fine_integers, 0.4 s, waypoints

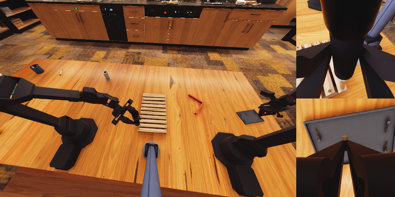R 291 -703 58, 0 0 -100, -17 99 0, 2. L 112 86 173, -33 -86 -39, -93 37 0, 29. Camera -87 8 659, 58 6 -81, 11 -99 0
29150,-70348,5849,2673,-31284,30,184,11238,8643,17288,11576,-17036,7701,2904

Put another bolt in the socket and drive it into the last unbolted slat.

29151,-70349,5849,2674,-31277,17,0,11310,8569,17328,11579,-16953,7669,2393
